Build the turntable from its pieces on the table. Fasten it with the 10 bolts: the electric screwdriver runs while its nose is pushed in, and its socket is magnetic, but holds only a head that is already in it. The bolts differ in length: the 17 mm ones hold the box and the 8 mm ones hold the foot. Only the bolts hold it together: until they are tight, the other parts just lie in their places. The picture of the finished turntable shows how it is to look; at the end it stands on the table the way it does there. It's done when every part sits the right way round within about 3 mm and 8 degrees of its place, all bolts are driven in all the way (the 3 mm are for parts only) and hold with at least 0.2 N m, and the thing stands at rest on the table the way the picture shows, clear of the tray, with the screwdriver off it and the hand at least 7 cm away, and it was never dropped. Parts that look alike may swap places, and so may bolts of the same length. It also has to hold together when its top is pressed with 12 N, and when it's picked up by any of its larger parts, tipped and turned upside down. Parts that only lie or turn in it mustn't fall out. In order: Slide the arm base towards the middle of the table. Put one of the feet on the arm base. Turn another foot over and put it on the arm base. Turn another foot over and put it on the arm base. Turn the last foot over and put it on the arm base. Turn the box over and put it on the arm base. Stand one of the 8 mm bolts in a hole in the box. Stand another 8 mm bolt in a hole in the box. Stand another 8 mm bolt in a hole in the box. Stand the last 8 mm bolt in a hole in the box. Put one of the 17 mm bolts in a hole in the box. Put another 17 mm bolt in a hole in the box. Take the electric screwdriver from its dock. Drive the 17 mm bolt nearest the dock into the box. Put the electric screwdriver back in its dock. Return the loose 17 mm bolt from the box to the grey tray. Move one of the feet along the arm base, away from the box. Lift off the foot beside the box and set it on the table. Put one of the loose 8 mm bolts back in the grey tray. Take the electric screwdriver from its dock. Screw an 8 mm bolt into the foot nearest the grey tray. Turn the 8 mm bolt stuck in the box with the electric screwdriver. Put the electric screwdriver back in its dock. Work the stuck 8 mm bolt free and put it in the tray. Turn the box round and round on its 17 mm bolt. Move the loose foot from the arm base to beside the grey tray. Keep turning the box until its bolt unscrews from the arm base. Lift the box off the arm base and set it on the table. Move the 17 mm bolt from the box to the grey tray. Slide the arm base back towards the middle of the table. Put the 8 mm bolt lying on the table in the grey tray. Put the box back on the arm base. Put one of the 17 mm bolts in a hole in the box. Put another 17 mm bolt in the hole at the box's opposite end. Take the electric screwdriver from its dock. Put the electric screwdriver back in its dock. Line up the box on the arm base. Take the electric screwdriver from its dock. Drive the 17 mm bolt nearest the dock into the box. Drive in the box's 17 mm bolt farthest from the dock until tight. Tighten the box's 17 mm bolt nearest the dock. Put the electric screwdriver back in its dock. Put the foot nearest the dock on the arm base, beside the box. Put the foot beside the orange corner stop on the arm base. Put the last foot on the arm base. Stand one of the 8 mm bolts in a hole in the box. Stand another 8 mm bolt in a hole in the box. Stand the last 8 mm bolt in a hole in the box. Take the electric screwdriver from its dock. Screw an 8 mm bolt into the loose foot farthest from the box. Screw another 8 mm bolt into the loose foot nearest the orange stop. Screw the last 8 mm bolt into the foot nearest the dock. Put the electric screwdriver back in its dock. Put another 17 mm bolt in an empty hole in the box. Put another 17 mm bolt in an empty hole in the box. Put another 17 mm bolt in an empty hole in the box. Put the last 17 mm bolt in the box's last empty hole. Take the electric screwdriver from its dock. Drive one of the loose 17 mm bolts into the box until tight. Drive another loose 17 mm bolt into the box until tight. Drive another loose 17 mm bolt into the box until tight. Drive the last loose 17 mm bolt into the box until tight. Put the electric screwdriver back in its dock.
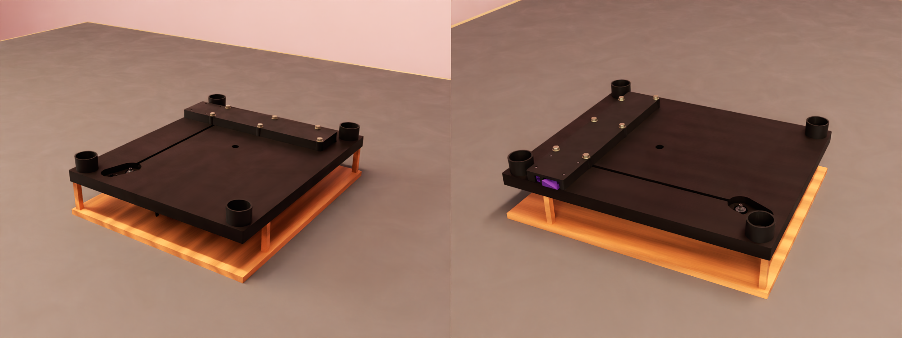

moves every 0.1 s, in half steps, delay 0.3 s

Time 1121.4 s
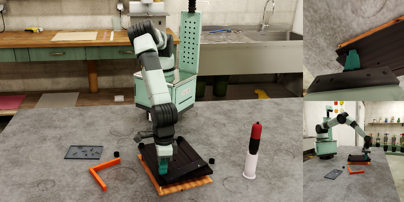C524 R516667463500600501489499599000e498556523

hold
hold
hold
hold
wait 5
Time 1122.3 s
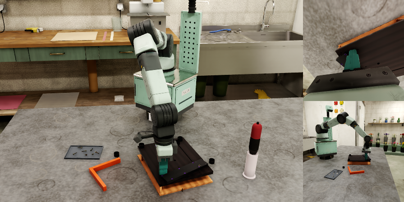C524 R516667462500600501489499599000e498556523

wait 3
R499500503
R499502510
R495492512
R496478509
R497474504
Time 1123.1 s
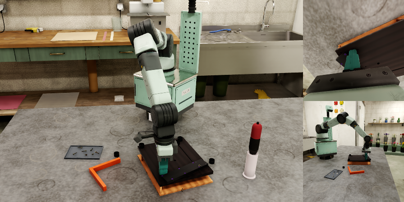C524 R516667463500600501489499599000e498555523

R500482500
R517488506
R544488512
R574490521
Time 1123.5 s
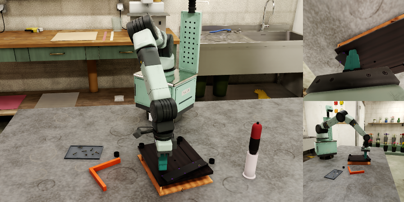C524 R515663464500600501489500599000e497552524

R594494528
R606498534
R609498535
R604498533
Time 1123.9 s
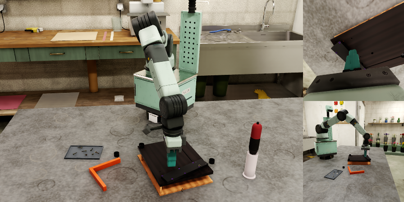C524 R529661468500600501489499599000e505548525

R600500531
R578504525
R558512518
R533512509
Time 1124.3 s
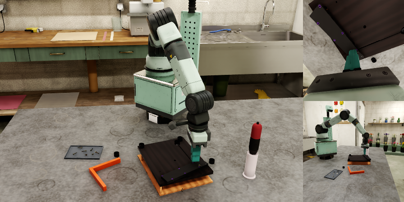C524 R553660476500600500489500599000e518546525

R514506504
hold
hold
hold
